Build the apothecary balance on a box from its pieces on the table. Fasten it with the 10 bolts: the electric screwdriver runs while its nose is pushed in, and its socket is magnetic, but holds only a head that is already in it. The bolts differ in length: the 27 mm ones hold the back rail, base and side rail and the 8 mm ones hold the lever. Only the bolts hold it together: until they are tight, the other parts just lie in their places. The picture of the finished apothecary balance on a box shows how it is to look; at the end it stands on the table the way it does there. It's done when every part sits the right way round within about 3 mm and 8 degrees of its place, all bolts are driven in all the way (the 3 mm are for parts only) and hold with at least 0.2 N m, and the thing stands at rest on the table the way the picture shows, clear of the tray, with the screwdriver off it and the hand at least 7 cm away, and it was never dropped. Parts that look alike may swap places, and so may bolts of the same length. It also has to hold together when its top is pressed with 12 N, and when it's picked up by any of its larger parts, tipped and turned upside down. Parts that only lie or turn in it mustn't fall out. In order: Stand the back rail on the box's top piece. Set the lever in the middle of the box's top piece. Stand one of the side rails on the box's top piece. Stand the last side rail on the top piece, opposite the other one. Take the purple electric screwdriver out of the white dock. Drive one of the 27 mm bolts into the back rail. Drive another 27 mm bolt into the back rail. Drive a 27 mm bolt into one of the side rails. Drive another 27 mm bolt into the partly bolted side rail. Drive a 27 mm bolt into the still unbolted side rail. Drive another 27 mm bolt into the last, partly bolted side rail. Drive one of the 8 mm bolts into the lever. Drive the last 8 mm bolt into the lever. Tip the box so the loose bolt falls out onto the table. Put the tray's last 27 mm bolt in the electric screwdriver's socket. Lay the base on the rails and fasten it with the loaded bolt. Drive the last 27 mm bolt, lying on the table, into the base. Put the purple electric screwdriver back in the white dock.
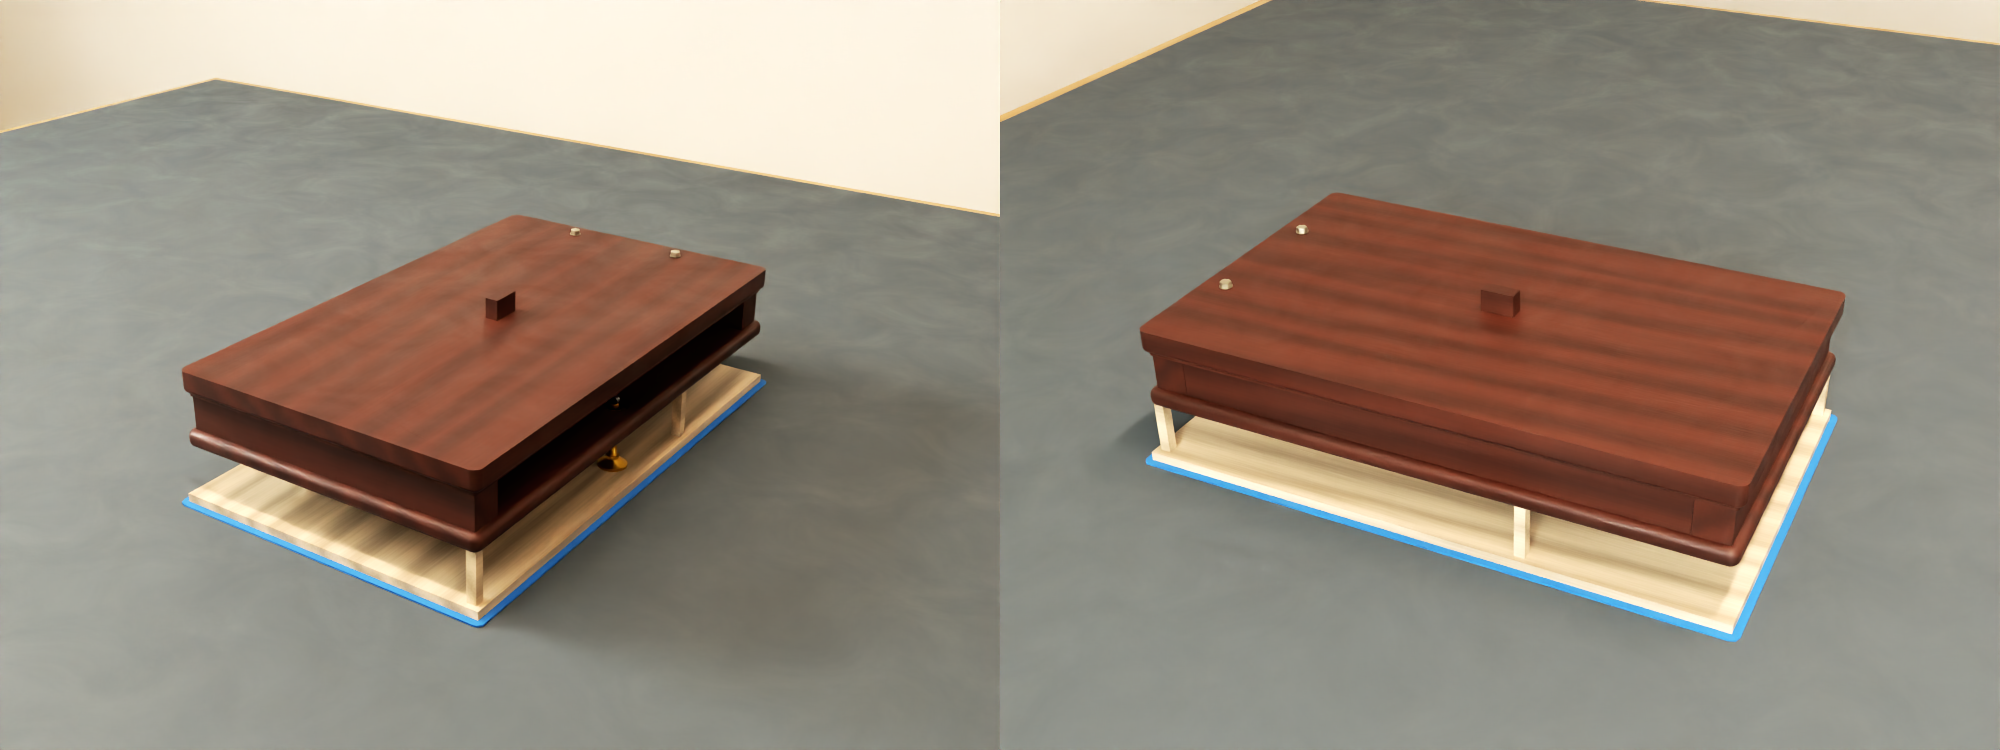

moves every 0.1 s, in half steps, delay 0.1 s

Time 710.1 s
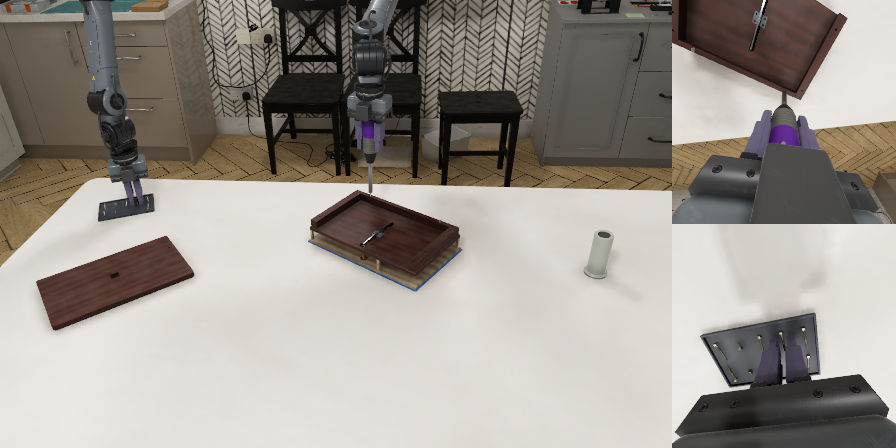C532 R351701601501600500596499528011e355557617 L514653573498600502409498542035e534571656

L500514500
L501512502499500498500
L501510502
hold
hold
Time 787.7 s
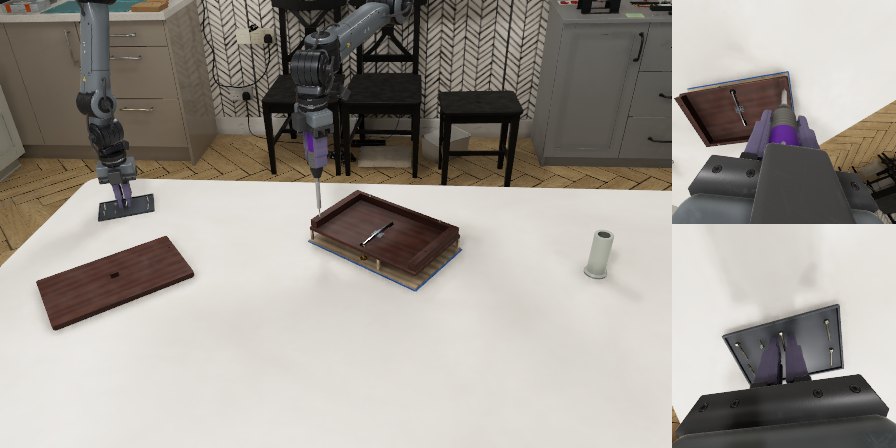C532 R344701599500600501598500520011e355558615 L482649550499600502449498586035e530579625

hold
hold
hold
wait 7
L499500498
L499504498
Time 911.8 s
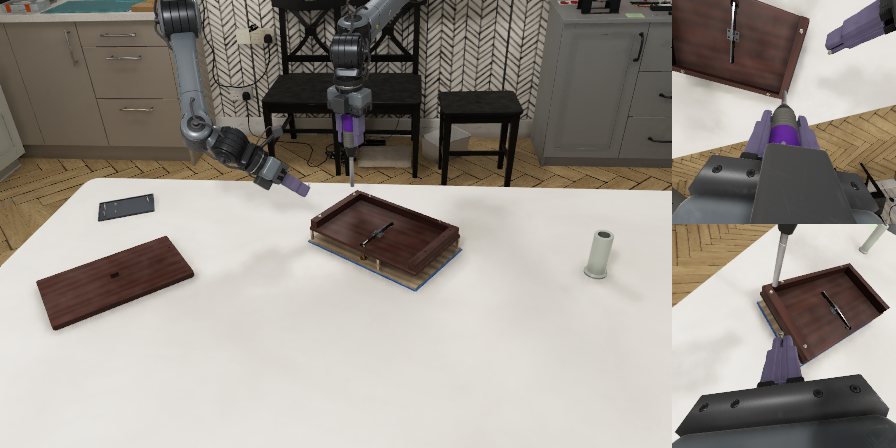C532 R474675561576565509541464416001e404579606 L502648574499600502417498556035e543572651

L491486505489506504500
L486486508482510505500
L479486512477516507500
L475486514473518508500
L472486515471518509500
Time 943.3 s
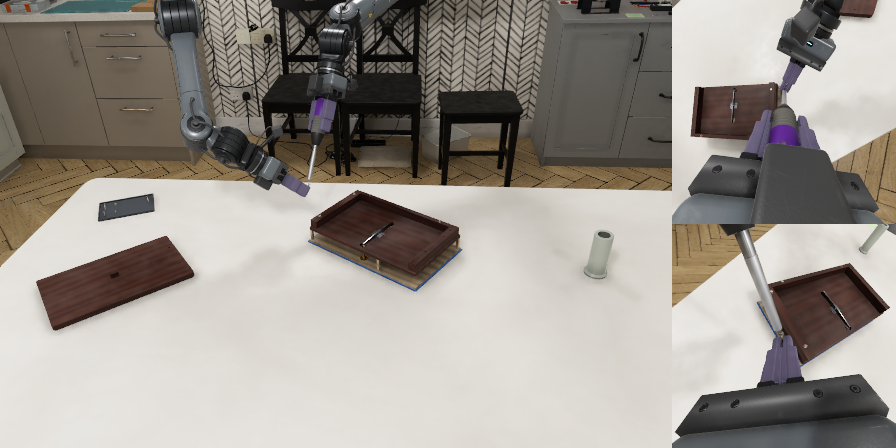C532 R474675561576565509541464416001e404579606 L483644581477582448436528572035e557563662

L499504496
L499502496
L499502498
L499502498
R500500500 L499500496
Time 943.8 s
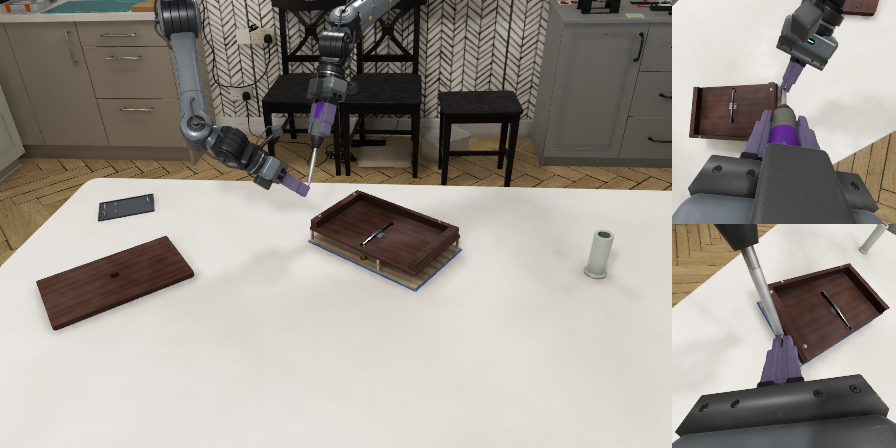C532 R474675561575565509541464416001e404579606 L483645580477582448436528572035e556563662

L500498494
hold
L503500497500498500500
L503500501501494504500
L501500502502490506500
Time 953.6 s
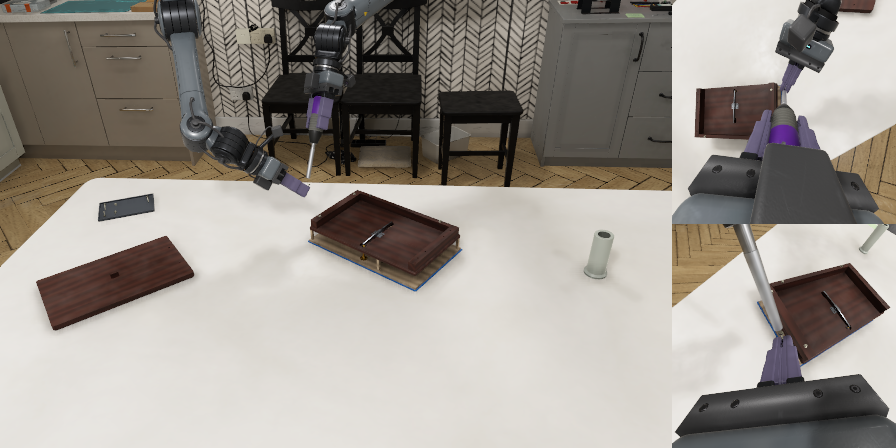C532 R474675561576565509541464416001e404579606 L481641580480584450438528573035e554564662

R500500500 L494494496505498496500
L494496496503500497500
hold
L497498499502500499500
hold
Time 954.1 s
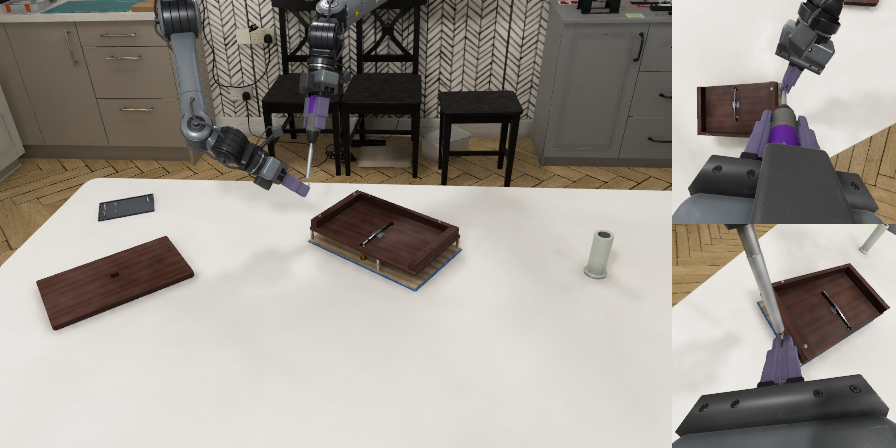C532 R474675561576565509541464416001e404579606 L480641579483587454439528574035e549566661

hold
hold
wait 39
L504502500
L508508499
L508508499
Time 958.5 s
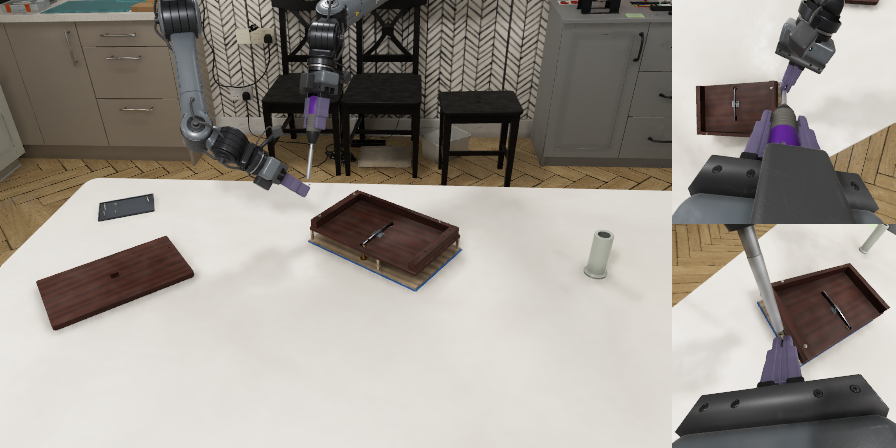C532 R474675561576565509541464416001e404579606 L480641579484587454439527574035e549566661

R500498500 L506506498
L501504497
L499504498
L497504499
hold
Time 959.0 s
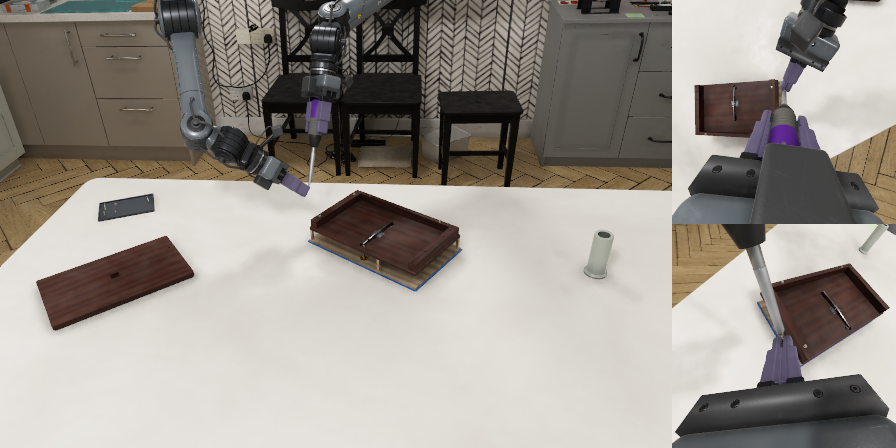C532 R474675561576565509541464416001e404579606 L481643578484587454439527574035e550566661

L497500499
L499500496
L501500497
L504500499
L504498500499504496500
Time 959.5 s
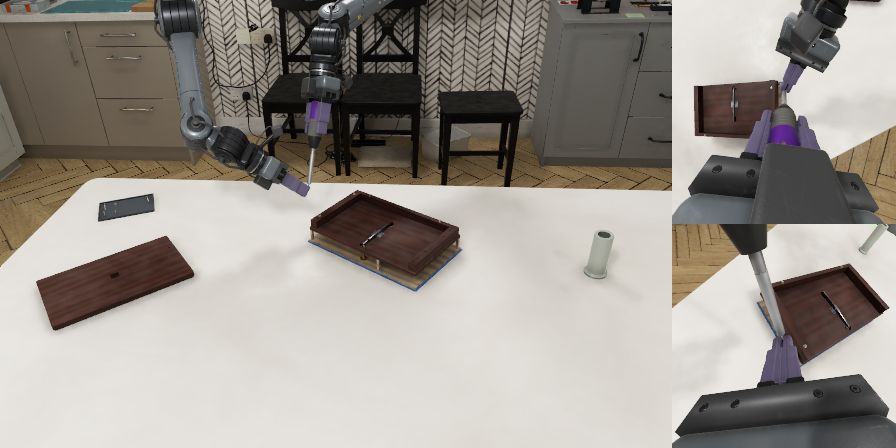C532 R474675561576565509541464416001e404579606 L481644578483587454439527574035e550567660

L503498501497510493500
L500498500499500498500
L500500500503482507500
L500500500503484507500
L502502499499500498500
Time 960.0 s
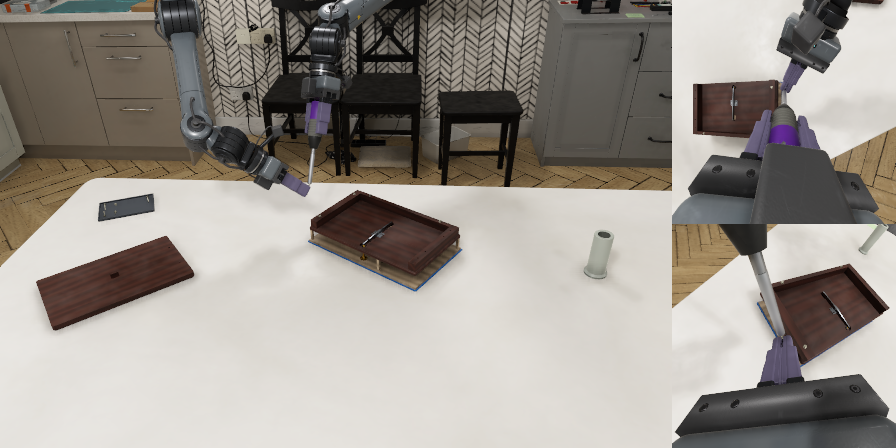C532 R474675561576565509541464416001e404579606 L481644578483587454436526572035e549566661

L502502499498508494500
L502502499
hold
hold
R500498500
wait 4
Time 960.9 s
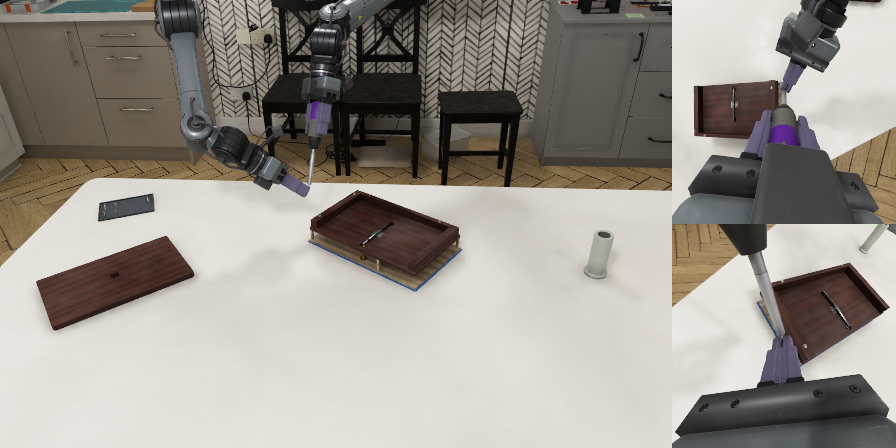C532 R474675561575565509541464416001e404579606 L481644578483587454439527574035e550566660

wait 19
L500498500
L498496501
L499492503
L500488504500498500500
L500486504499498503500
L499486503499498503500
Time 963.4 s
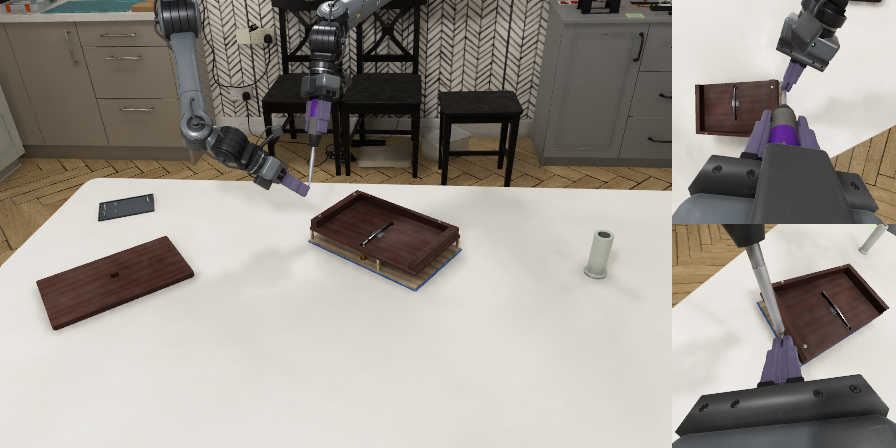C532 R474674561576565509541464416001e404579606 L481642579484587454438527574035e549566661

L498490501499498503500
L496494501
R500502500 L498496501
hold
hold
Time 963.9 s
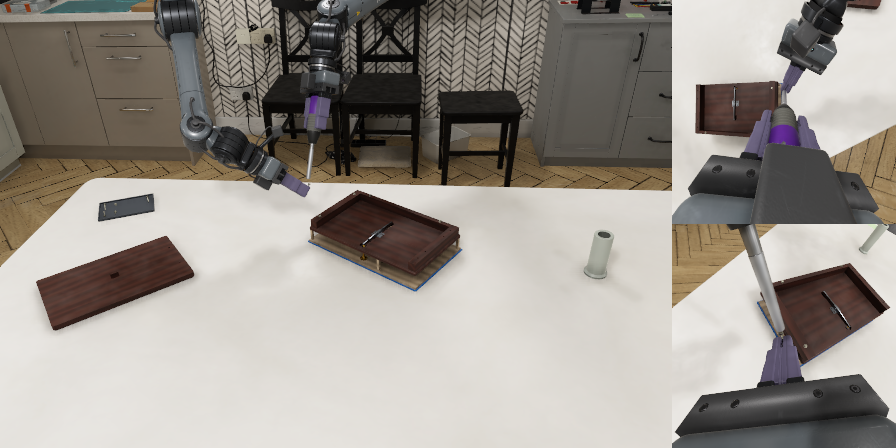C532 R474675561576565509541464416001e404579606 L480641579483587453437527573035e550566662

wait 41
L501498502
L501500504498500501500
L501500504494500502500
L502502506494500502500
L502502506496500501500
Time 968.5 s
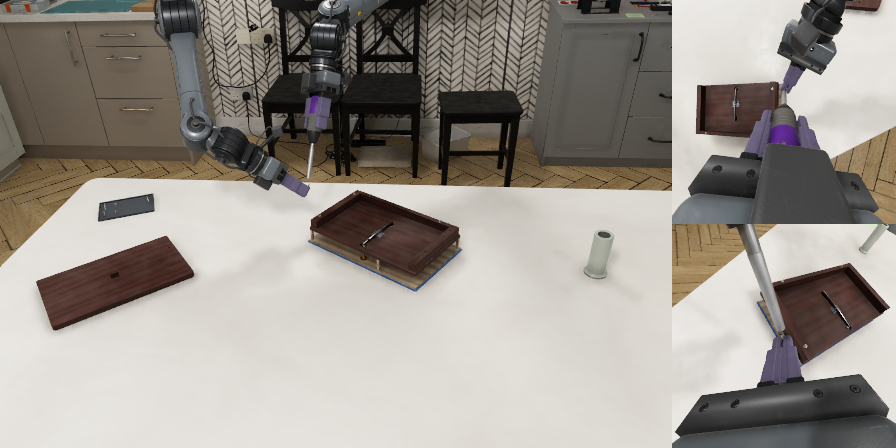C532 R474675561576565509541464416001e404579606 L481641580482585451437528572035e551565662

L501500504496502501500
hold
hold
hold
hold
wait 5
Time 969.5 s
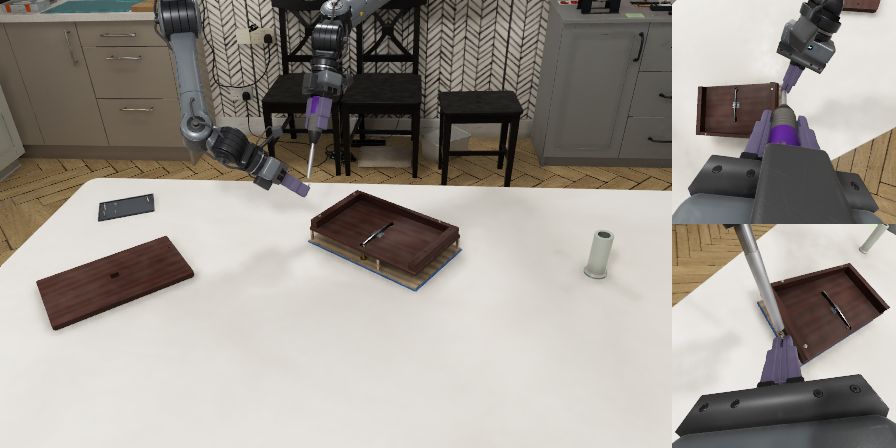C532 R474675561576565509541464416001e404579606 L481641580481584450437529572035e552564663

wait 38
L503504501
L505510502
L504510500
R500498500 L501506497
L499504496
L499504496
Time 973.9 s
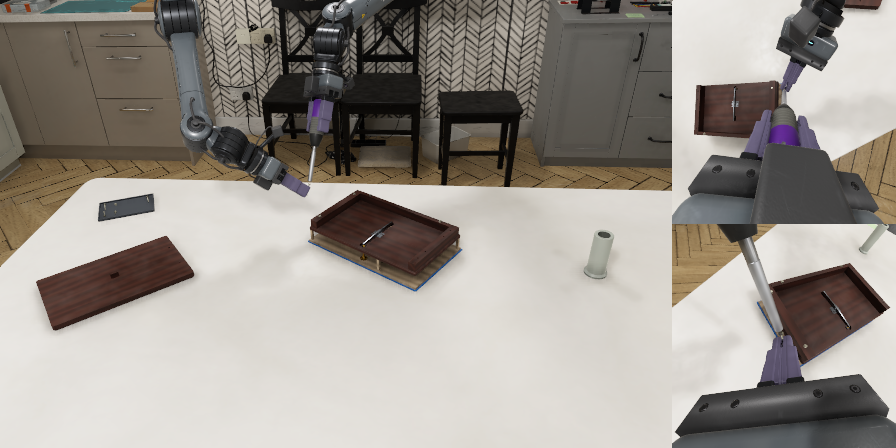C532 R474675561576565509541464416001e404579606 L482644580481584450437529572035e552565662

L499502498
L499502498
hold
L499500496
hold
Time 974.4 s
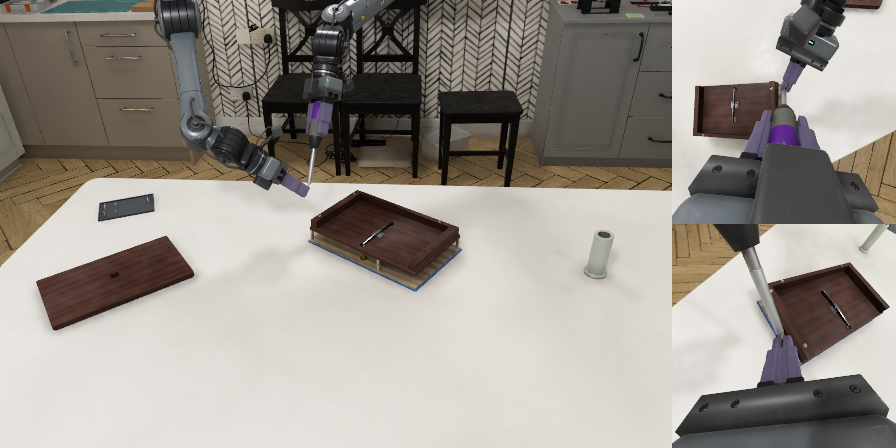C532 R474675561575565509541464416001e404579606 L481644580481584450437529572035e552565662

L501500497
L502500499499496503500
L500500500500490506500
L499500498501496502500
L499500498496514491500
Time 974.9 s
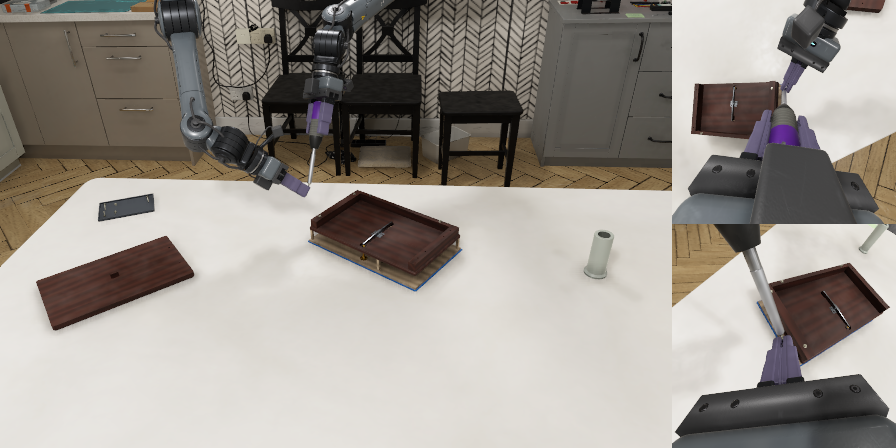C532 R474675561576565509541464416001e404579606 L482644580481584449434527570035e552565662

L501500497496516491500
L501502497500500500500
L499502498502492506500
hold
hold
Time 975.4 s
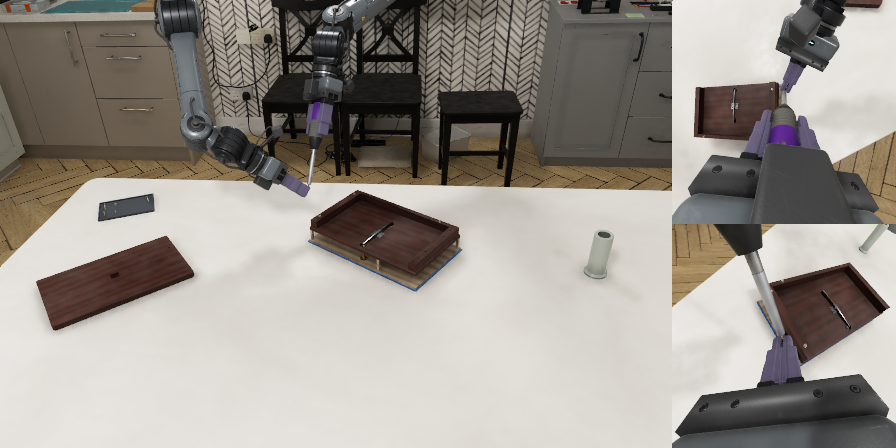C532 R474675561575565509541464416001e404579606 L481645579481584450437529572035e552565661

hold
hold
hold
hold
hold
hold
hold
hold
hold
hold
hold
hold
hold
hold
hold
hold
hold
hold
hold
hold
hold
hold
L499502498
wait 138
R503498501502500499514
R503498501502500499512
hold
hold
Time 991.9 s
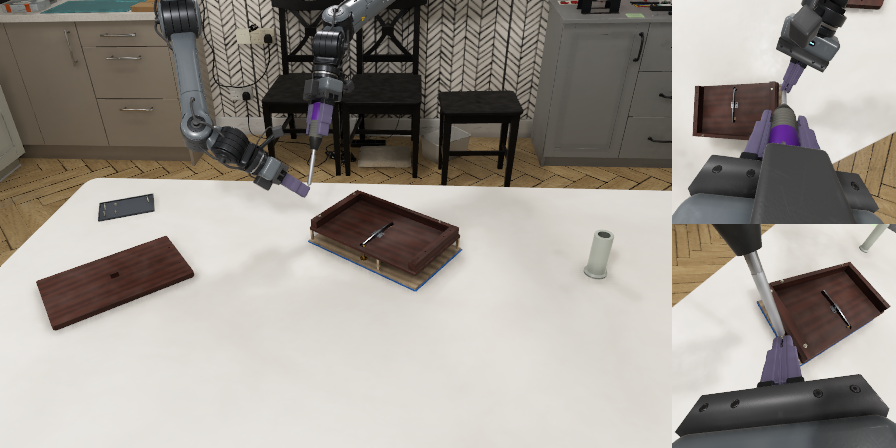C532 R474675561575565509541465416001e404579606 L482645579481584450437529572035e552565661

hold
hold
R497502499
R497500499
R495496498
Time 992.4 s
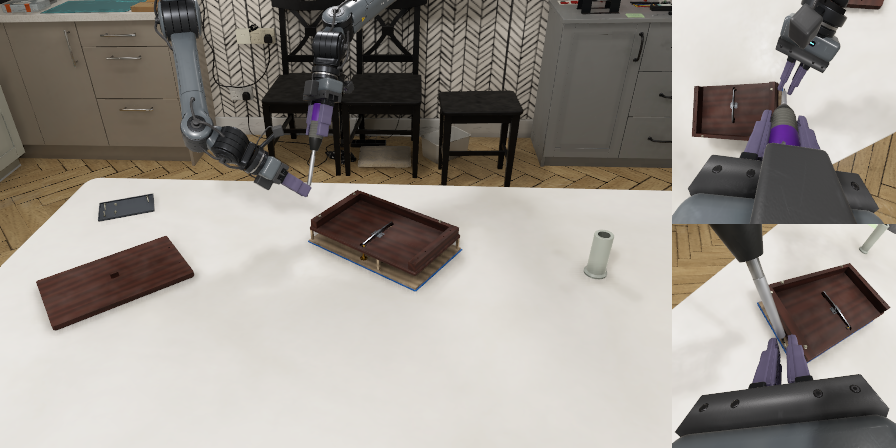C532 R474675561576565510541465416013e404579606 L481645579481584450437529572035e552565661

R487492499
R477488501498498501500 L503498497
R463486504495494504500 L510498487502500499500
R448490510494490507500 L520498473506500498500
R434498517488486509500 L530498456509500496500
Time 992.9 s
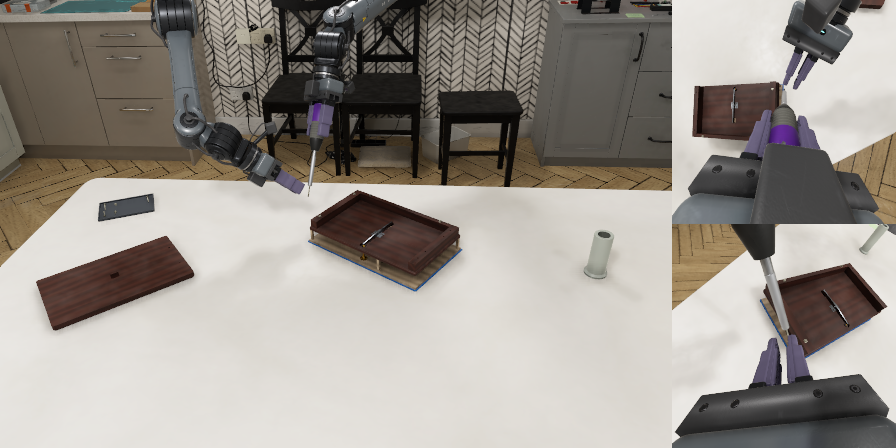C532 R469672562574566510543464417013e401578608 L482645578481585451437528572035e552566661

R422508526484482513500 L538498444511500496500
R414516533482478515500 L546496435513500495500
R411518537482476515500 L552494428515500494500
R412516539481476516500 L555492421516500496500
R412516539481476516500 L557492420514500497500
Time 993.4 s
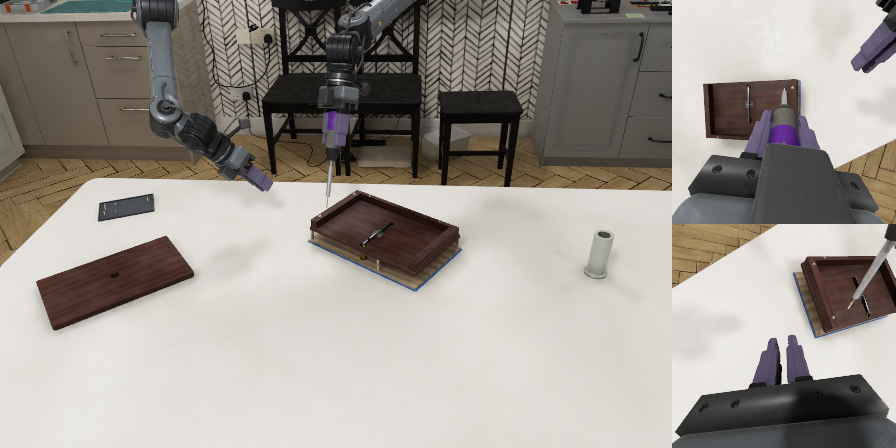C532 R447674569563576512562459433013e387574616 L493645562485591461438522575035e555569651

R413518536481476516500 L559492426515500494500
R415520529479476517503 L560492427515500494500
R412522528479476519500 L556492429515500494500
R408522529481476518500 L554494430515500494500
R410520528481476516500 L553494426515500494500
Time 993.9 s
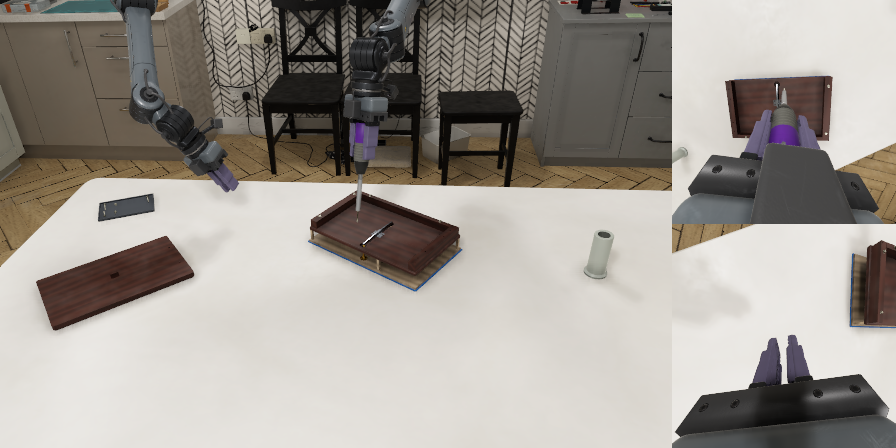C532 R422680578547588509582461458013e374566624 L510643541490596475439514578035e543576640

R411518530481476516495 L552492424515500494500
R412522532479476519500 L553490426515500494500
R414524531479476519500 L553492428515500494500
R416522533481476516505 L553494428513500495500
R414518533481476516500 L551494427513500495500
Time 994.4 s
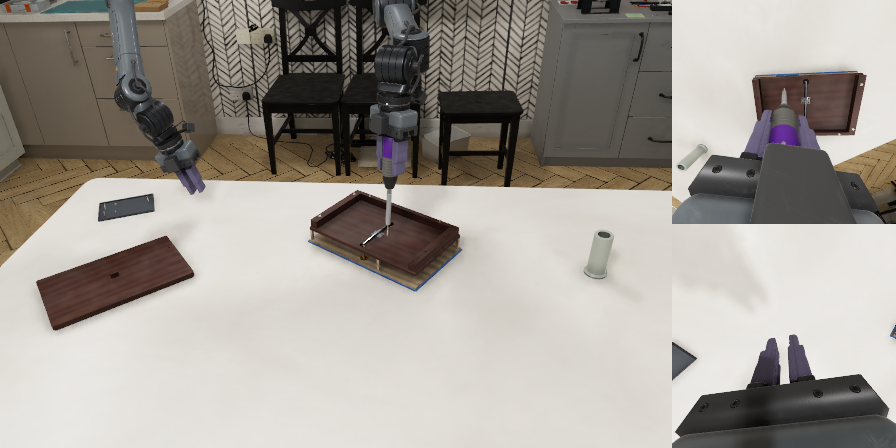C532 R398686587531595501594470485016e363558629 L524642521495599490439505579035e531579615

R412516534481476516500 L544500436513500495500
R412516534479476519500 L536508449511500496500
R411518535479476519500 L526514466507498497500
R412518539481476516500 L518516480
R422514530482480515500 L507516491502500499500
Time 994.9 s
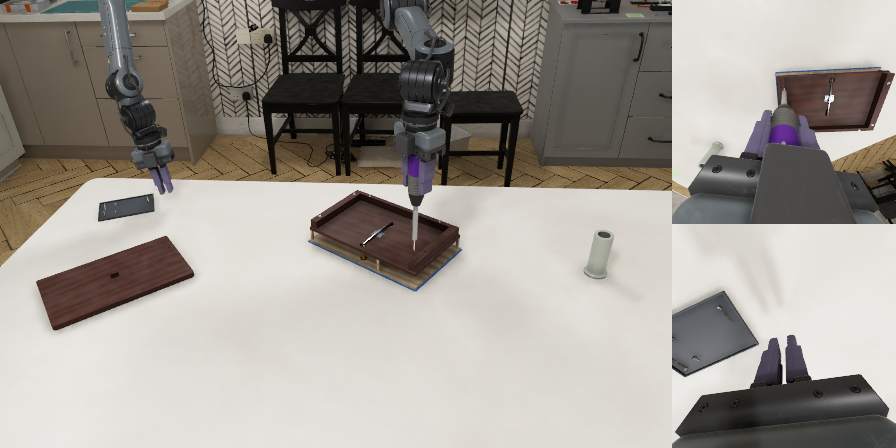C532 R373690596516598488598486513011e358551633 L535644505498600501439498579035e535575593

R436512523484482515500 L502512499
R455510516488486509500 L503506501
R471506509493492505500
R485502506497496503500
R496500501499500503500
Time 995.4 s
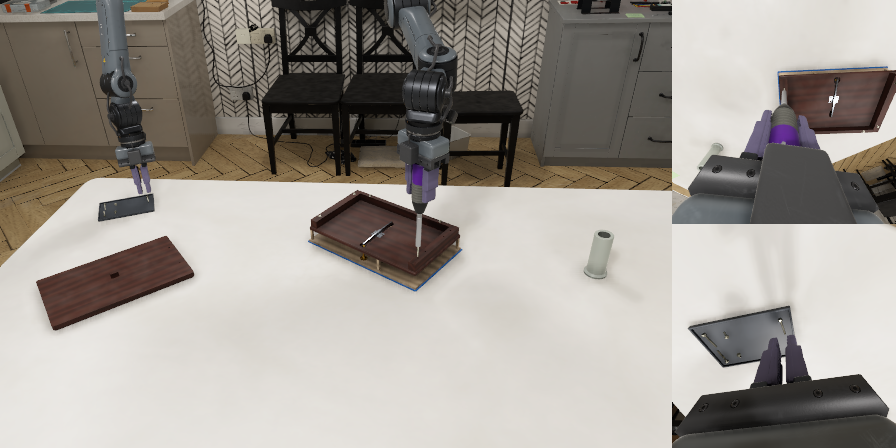C532 R357693602508597478596498529011e358551633 L536647505499600502439497579035e537574591

hold
hold
hold
hold
hold
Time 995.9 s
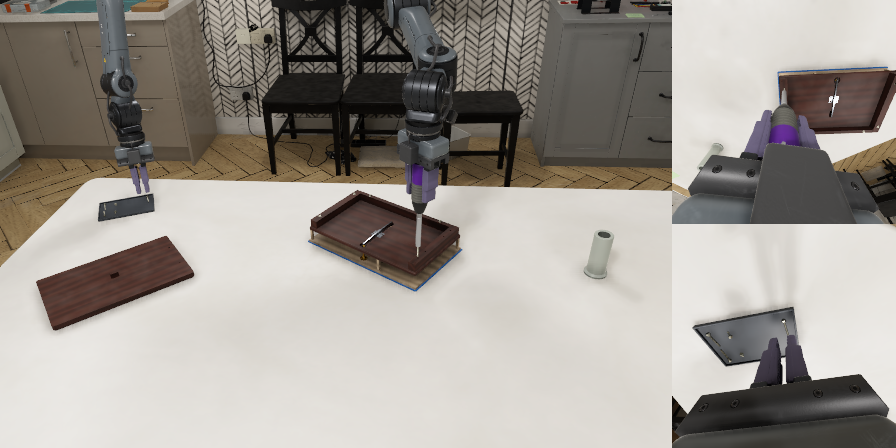C532 R357693602507597477596500529011e358551633 L536647504499600502439497579035e537574591

hold
hold
hold
hold
hold
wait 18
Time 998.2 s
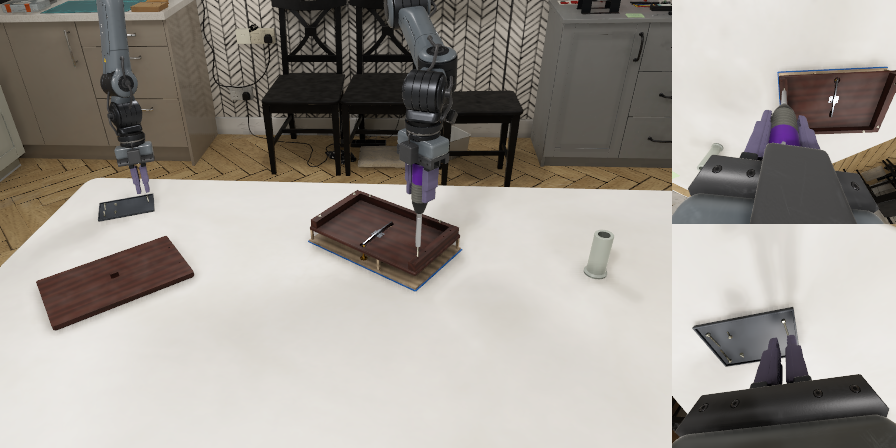C532 R357693602507597477596500529011e358551633 L536647504499600502439497579035e537574591

hold
hold
hold
hold
hold
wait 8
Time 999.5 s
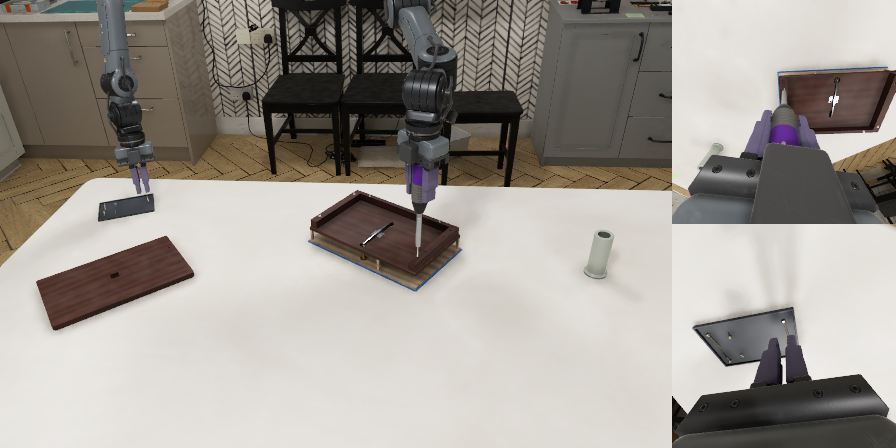C532 R357693602507597477596500529011e358551633 L536647504499600502439497579035e537574591

hold
hold
hold
hold
hold
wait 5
